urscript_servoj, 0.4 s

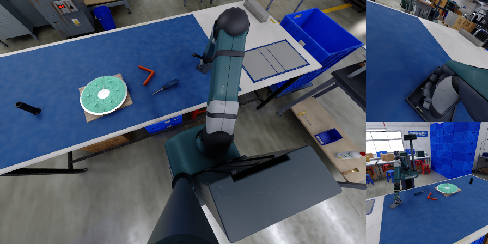R joints 23 47 100 -4 27, 647 -212 5, 16 23 -96, 72 -69 -5, 0, tips 18 41 106, 20 54 107, 6 45 63. Torso joints 555. Base. Camera -7 155 721, 34 -12 -93, -33 -95 0
servoj([0.3943, 0.8224, 1.7394, -0.0732, 0.4755])
rq_move(255)
set_thumb([0.018, 0.041, 0.106])
set_index([0.020, 0.054, 0.107])
set_middle([0.006, 0.045, 0.063])
set_torso([0.555])
set_base([0.000, 0.000, 0.0000])

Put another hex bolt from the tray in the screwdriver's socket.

servoj([0.3943, 0.8124, 1.7421, -0.0656, 0.4755])
set_thumb([0.018, 0.043, 0.104])
set_index([0.020, 0.052, 0.105])
set_base([0.000, 0.000, -0.0003])
